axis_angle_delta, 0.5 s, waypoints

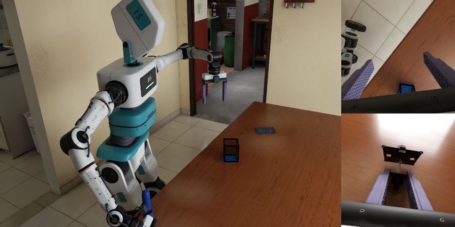R 463 -610 788, 85 4 -52, 4 -100 0, 35. L 410 318 1000, 0 0 -100, 86 50 0, 109. Base. Camera 730 -1374 1700, -30 86 -41, 95 31 -5

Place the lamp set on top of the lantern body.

right position: 0.0 0.0 3.7; rotation: 0.63 -0.32 0.71 0.4; gripper: 2.5
left position: 0.0 0.0 0.0
base: 0.0 0.0 0.0
